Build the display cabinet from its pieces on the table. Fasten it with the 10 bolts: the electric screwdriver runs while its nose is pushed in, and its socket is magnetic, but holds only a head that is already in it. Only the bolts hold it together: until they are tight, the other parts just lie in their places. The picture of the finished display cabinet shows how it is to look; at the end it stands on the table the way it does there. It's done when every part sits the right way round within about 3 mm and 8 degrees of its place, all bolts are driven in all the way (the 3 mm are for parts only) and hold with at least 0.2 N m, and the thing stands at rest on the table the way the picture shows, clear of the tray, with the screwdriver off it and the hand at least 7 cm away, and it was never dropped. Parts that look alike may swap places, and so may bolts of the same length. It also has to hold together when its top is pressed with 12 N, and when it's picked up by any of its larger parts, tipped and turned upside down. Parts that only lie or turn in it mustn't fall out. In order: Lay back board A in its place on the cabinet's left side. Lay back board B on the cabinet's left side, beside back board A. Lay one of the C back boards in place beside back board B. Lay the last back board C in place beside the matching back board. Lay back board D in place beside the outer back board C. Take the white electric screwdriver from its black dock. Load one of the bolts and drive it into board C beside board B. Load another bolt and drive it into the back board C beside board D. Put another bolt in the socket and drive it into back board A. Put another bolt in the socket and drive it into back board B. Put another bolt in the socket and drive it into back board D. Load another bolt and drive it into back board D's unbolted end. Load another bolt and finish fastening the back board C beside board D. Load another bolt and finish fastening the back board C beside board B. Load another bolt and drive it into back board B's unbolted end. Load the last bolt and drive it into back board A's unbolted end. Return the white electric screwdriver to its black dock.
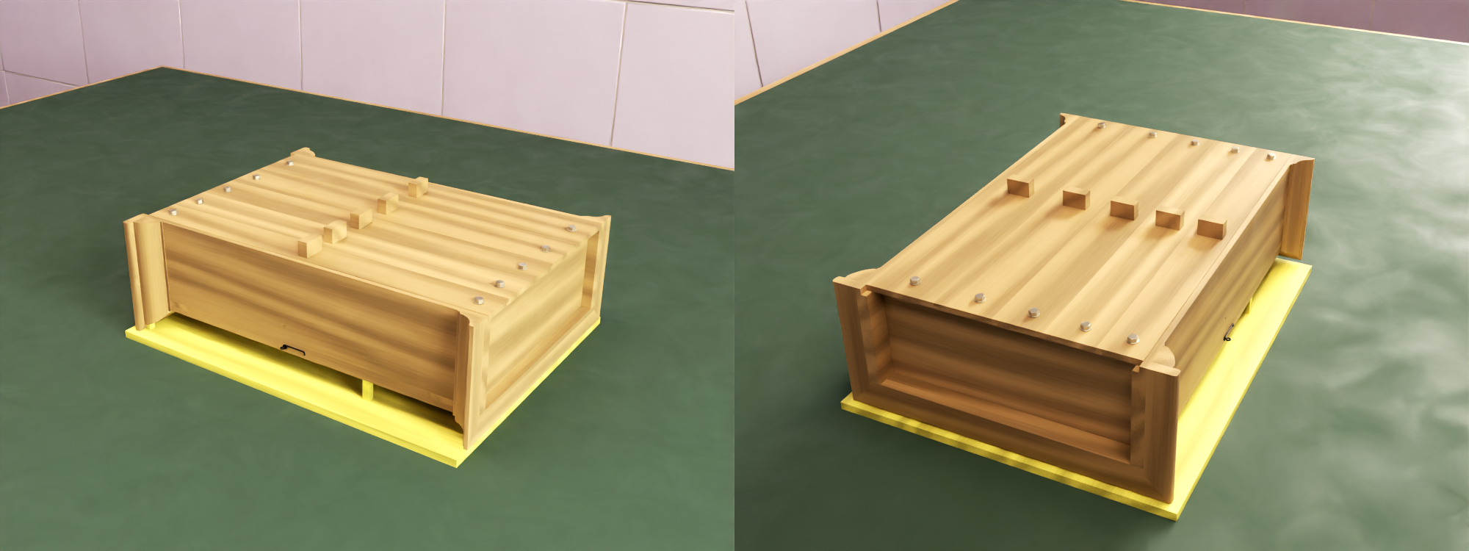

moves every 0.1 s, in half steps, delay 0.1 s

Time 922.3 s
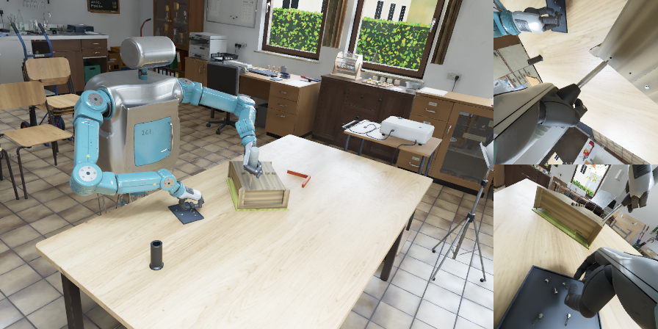C524 R460706586500596527595492530004t517533607i518561608m506544574e377650528 L533659590581543460559450564000t537435602i520466573m505466572e506620694

hold
hold
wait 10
Lt497495497
hold
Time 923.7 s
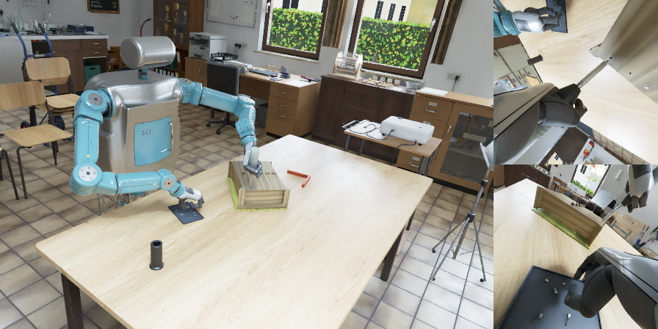C524 R460706586500596527595492530004t517533607i518561608m506544574e377650528 L533659590581543460559450564000t537435602i520466573m505466572e506620694

hold
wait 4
Li501490482
L499502504
L498504506t497496498
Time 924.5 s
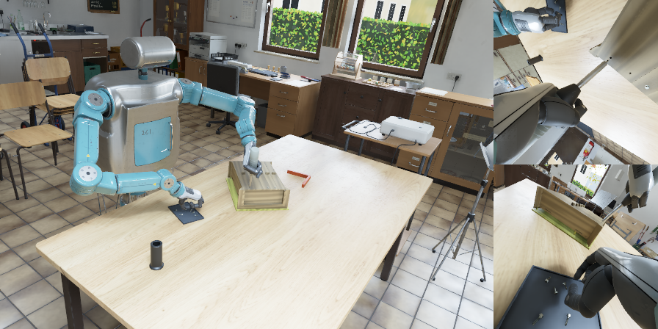C524 R460706586500596527595492530004t517533607i518561608m506544574e377650528 L533659590581543460559450564000t537435601i519466573m505466572e506620694

L499504504m502491482
L499502502
L500502500
L500502500
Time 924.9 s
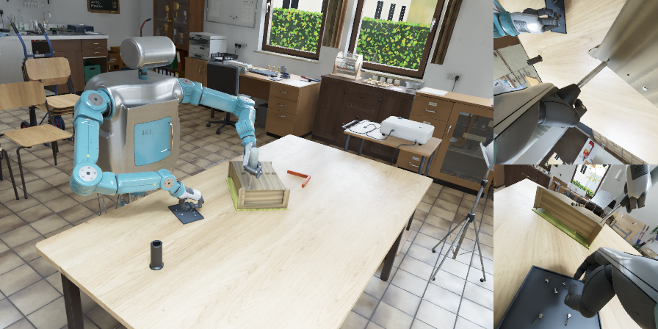C524 R460706586500596527595492530004t517533607i518561608m506544574e377650528 L533660590581543460559450564000t536435602i519466573m506466572e506621694

L498502499
L498504499i502491481m501492482
L500498500
hold
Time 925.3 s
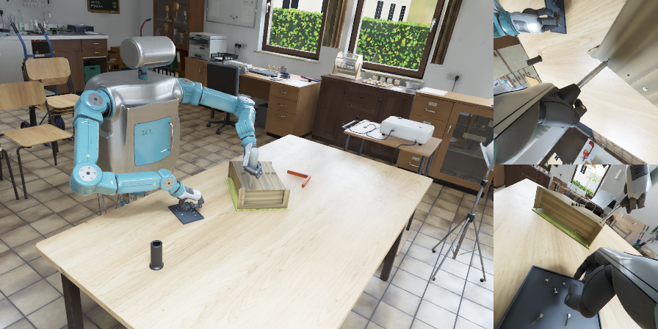C524 R460706586500596527595492530004t517533607i518561608m506544574e377650528 L533660590581544460559450563000t536435602i519466573m506466572e506621694

hold
hold
hold
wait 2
L499498502497500501500m500492482
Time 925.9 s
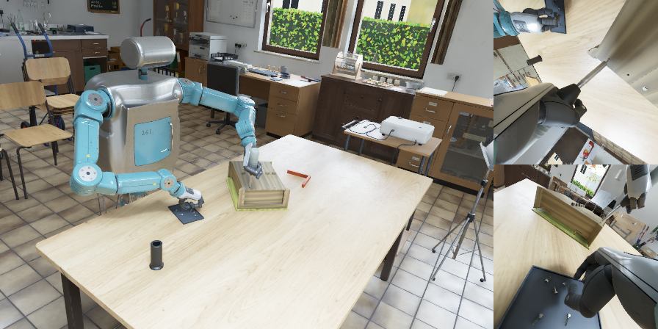C524 R460706586500596527595492530004t517533607i518561608m506544574e377650528 L533660590581543460559450564000t536435602i519466573m506466572e506621694

L496496511489500501500
L496492520481500500500
L498490527473500499500i503490482
L500490532471500499500
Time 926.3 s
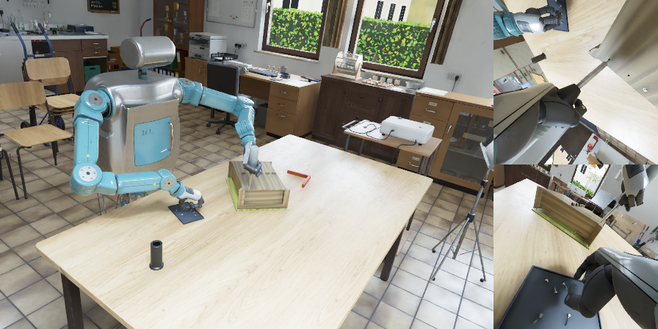C524 R460706586500596527595491530004t517533607i518561608m506544574e377650528 L533658594581538455558459570000t536435602i519466573m505466572e504623702

L499494529473500499500
L501498523475500498500
L499502515
hold
